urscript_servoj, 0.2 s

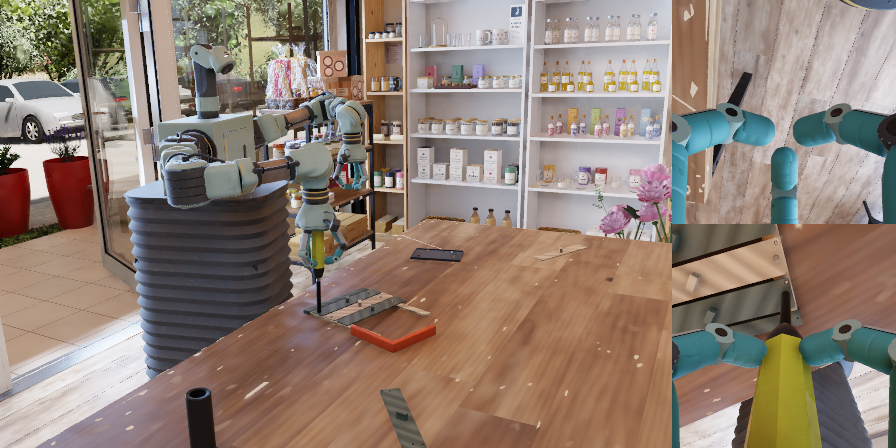R joints 88 63 -85 109 -126 114 -6, 443 -347 129, -1 1 -100, -97 -25 1, 26, tips 0 -21 131, 19 8 131, -16 14 131. L joints 113 64 -106 129 -113 105 -122, 368 297 173, 1 -1 -100, -88 -47 0, 15, tips 0 15 132, 13 -8 133, -14 -8 133. Torso joints 289. Base. Camera 879 -1699 592, -27 93 -25, 96 27 -3
servoj([1.5355, 1.1065, -1.4881, 1.9061, -2.2060, 1.9872, -0.1066]) # right
rq_move(209) # right
set_thumb([0.000, -0.021, 0.131]) # right
set_index([0.019, 0.008, 0.131]) # right
set_middle([-0.016, 0.014, 0.131]) # right
servoj([1.9637, 1.1128, -1.8493, 2.2513, -1.9702, 1.8363, -2.1237]) # left
rq_move(228) # left
set_thumb([0.000, 0.015, 0.132]) # left
set_index([0.013, -0.008, 0.133]) # left
set_middle([-0.014, -0.008, 0.133]) # left
set_torso([0.289])
set_base([0.000, 0.000, 0.0000])

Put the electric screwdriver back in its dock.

servoj([1.5282, 1.1094, -1.4905, 1.9076, -2.2001, 1.9822, -0.1045]) # right
rq_move(236) # right
set_thumb([0.000, -0.009, 0.124]) # right
set_index([0.002, 0.001, 0.121]) # right
set_middle([-0.002, 0.001, 0.121]) # right
servoj([1.9644, 1.1111, -1.8489, 2.2497, -1.9692, 1.8372, -2.1243]) # left
